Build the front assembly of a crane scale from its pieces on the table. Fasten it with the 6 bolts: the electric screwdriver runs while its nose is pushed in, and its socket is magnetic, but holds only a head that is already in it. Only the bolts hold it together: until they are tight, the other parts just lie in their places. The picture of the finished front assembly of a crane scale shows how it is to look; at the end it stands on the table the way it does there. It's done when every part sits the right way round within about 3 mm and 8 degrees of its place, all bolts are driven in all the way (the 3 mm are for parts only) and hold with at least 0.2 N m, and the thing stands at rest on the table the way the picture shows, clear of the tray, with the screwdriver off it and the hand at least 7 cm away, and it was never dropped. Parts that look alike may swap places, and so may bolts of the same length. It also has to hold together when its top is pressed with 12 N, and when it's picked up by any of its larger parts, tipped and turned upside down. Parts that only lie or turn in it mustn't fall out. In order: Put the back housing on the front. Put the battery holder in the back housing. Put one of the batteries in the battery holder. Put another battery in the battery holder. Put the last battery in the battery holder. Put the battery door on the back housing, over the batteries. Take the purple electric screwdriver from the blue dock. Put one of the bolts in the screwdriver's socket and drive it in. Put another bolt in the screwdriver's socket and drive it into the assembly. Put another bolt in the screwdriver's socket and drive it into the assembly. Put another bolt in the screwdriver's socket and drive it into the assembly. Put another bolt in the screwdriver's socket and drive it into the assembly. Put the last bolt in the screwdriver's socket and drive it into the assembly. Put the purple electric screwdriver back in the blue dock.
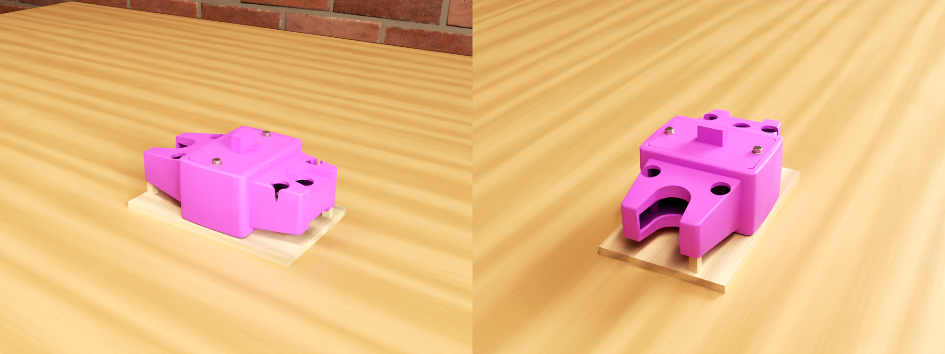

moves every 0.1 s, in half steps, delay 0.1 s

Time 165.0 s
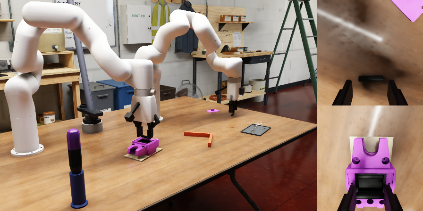C515 R488601534500600500417500556042e398486543 L609612665500600500546500589053e530494624

hold
hold
R500500500
hold
hold
hold
R500500500500502500500
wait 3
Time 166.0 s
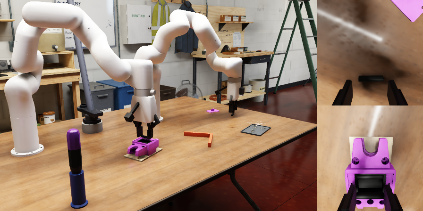C515 R488601534500600500417500556042e398486543 L609612665500600500546500589053e530494624

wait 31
R500504500503500505500
R501512498506502508500
R501514498505502507500
R500508500
R502504501
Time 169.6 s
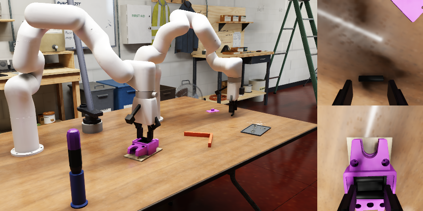C515 R488603533496600502418495557042e400488543 L609612665500600500547500589053e530494624

R503504497
R503504497497500497500
R501502498495500493500
R499504502495500493500
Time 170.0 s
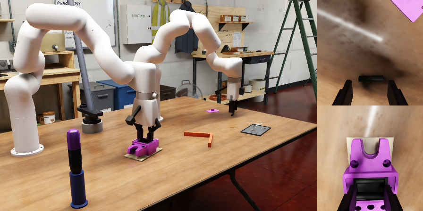C515 R489604533496600502418496557042e401488543 L609612665500600500546500589053e530494624

R499506502497500495500
R500506500
R500504500
hold
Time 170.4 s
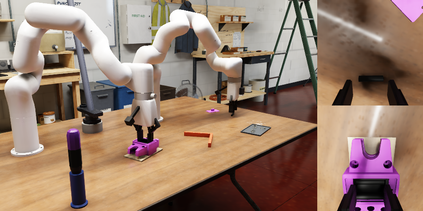C515 R489605533500600499418500557042e400487543 L609612665500600500546500589053e531494624

hold
hold
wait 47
L500502500
L500514503500498500500
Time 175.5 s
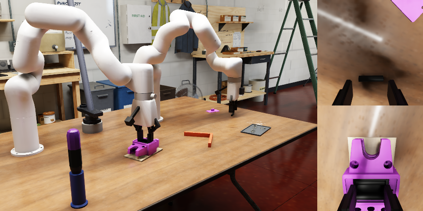C515 R489605533500600500418500557042e400488543 L609612665500600500546500589053e530494624

L499524504
L497524503
L500512500
hold
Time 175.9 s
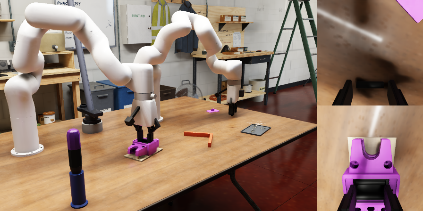C515 R489605533500600500418500557042e400488543 L609616666500600500546500589053e533496624

hold
hold
L500500500500500500482
hold
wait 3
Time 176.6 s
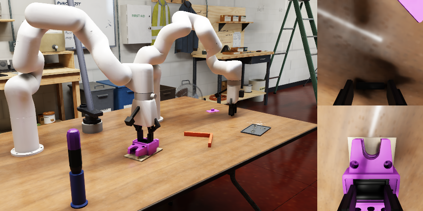C515 R489605533500600500418500557042e400488543 L609616666500600500546500589047e533496624

hold
hold
hold
L500500500500500500490
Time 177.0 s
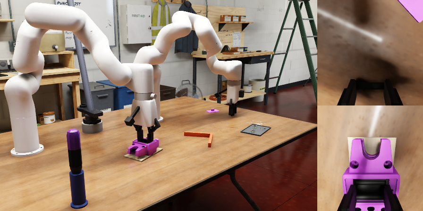C515 R489605533500600500418500557042e400488543 L609616666500600500546500589042e533496624

hold
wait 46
R500502500500500500514
R500502500500500500506
hold
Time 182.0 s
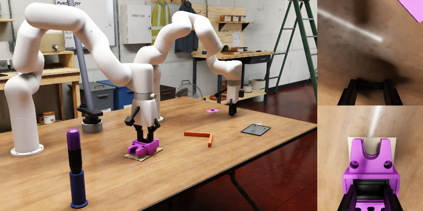C515 R489605533500600500418500557042e400488543 L609616666500600500546500589042e533496624

hold
R500500500
R500500500500500500497
hold
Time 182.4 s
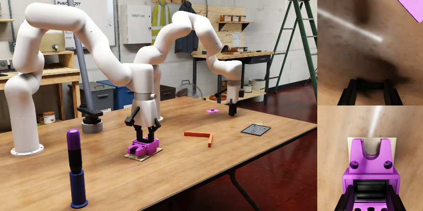C515 R488605533500600500418500557048e400488543 L609616666500600500546500589042e533496624

hold
R500488500500498500500 L498490499500502500500
R498464499500492500500 L497468497500506500500
R496434492500480500500 L487446484500514500500
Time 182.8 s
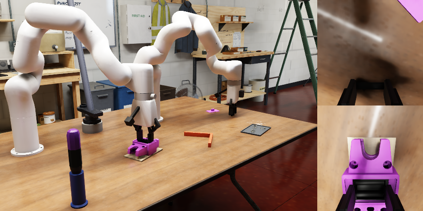C515 R488604533500600500417500556045e399487543 L609615666499600500546500589042e533496624

R491410479500464500505 L466436463500524500500
R484404460500450500500 L444444439500534500500
R474412441500442500500 L432462429502540501500
R467432430500444503500 L432480426502540501500
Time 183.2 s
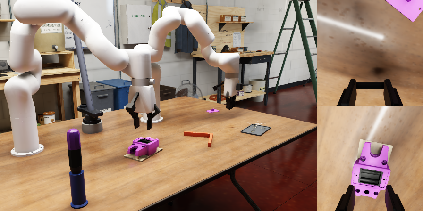C515 R487588529501600499407501536050e390483542 L603603659501600500560499580042e518486629

R468448433502454501500 L439496435500534503500e439480529
R470464443500462503500 L449500449499528504500e455502451
R471470444499466502500 L456494444499528502500
R469466432500460500500 L452488446500530500500
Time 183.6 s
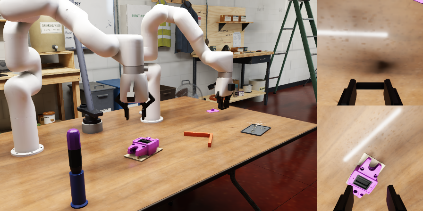C515 R480577516500600500400500502050e382481540 L590602645499600500578500563042e504482633

R459462415500452500500 L436492430500538500500
R452458402500448500500 L429490416500546500500
R454456406500450500500 L427492417500544500500e402520470
R454460403500456503500 L425492415499544502500
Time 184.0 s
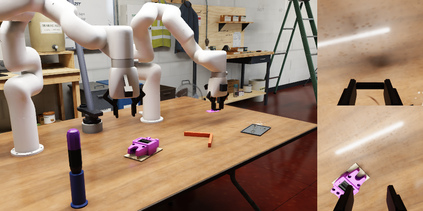C515 R472569500500600500405500470050e376480539 L579599632500600501591499541042e488485621

R451458398500460500500 L419492416499544502500
R449460402500464500500 L419492416499542502500e403528509
R451458403500468500500 L421494417500538503500
R454458406499472502500 L425494418500536503500e427522530
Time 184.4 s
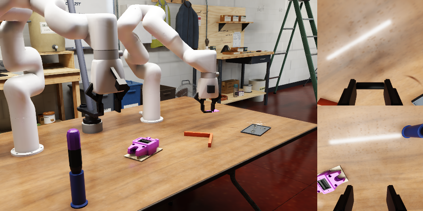C515 R462561480500600500417500443050e373480537 L562598614501600501599499511042e467490620

R454460400499478502500 L427494419500536500500
R453462397500482500500 L427492417500534500500e445518540
R452470399502484501500 L423490414499532502500
R454490409502488501500 L425490418500528503500
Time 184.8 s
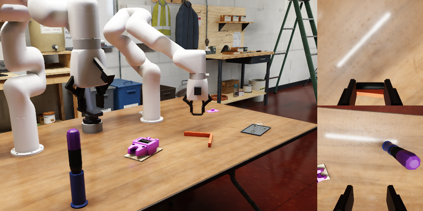C515 R452552460500600500429500430050e376480534 L547596598501600501599499486042e452495627

R458512417500490500500 L421490417500528503500e472512536
R473532445 L423490421502524501500
R489540475 L421492420500522500500
R500534497 L420492419499520502500e492502522
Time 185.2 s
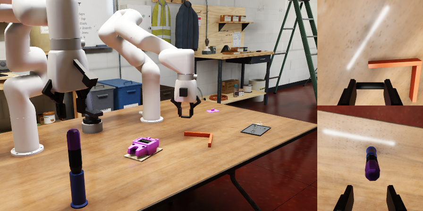C515 R444553443500600500434500425050e381482529 L531594581501600501595500467042e446498634

L424492420499518502500
L423492414499518502500
R500500500 L424494417500516500500
L425492418500514500500e506496490
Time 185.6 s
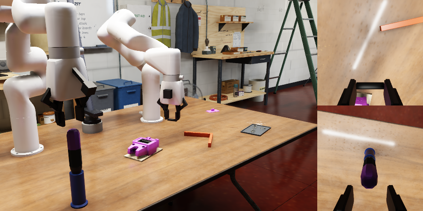C515 R444558443500600500434500425050e382482529 L515593564501600501589500454042e444499637

R500500500 L422490413500512500500
L428496415500510500500
L428504418499510502500
L436518424499508502500
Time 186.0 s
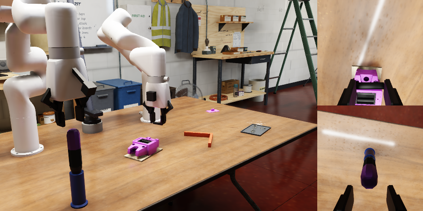C515 R444558443500600500434500425050e382482529 L499591547501600501585500447042e445499633

L442530430497506500500
L461540454
L483542480497502500500
L500532497
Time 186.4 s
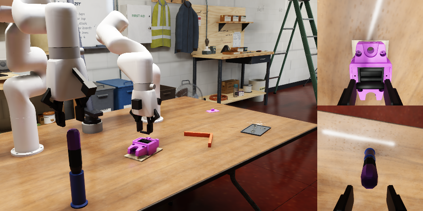C515 R444558443500600500434500425050e382482529 L487597533501600501582500443042e444502625

hold
L502502501500500500500
hold
hold
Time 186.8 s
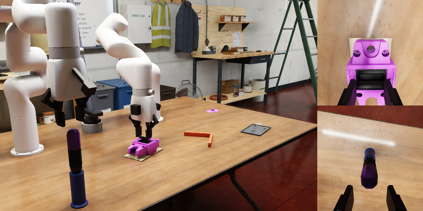C515 R444558443500600500434500425050e382482529 L487601533500600500582500442042e444503623

hold
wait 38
L500500500498500499500
L500506497497500495500
L501510496495500490500
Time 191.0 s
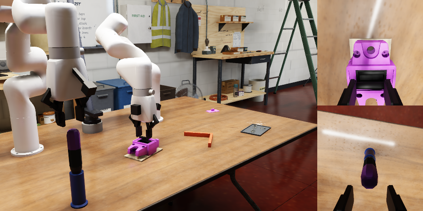C515 R444558443500600500434500425050e382482529 L487601533501600500582499443042e444503623

L500512497
L503508500497500497500
L503506503
L497504503
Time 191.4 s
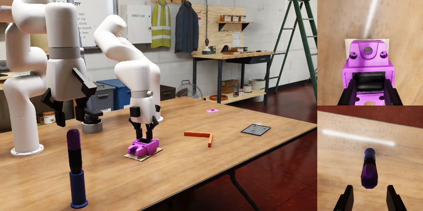C515 R444558443500600500434500425050e382482529 L488603532505600498582495443042e442505624

L496504502503500505500
L500504503506500508500
L503506500506500508500
L498508499
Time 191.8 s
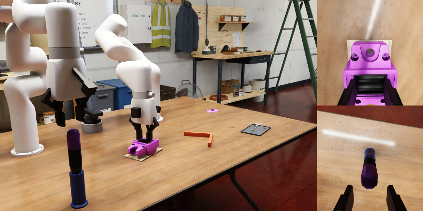C515 R444558443500600500434500425050e382482529 L488604533501600500582499443042e443504623

hold
hold
hold
hold
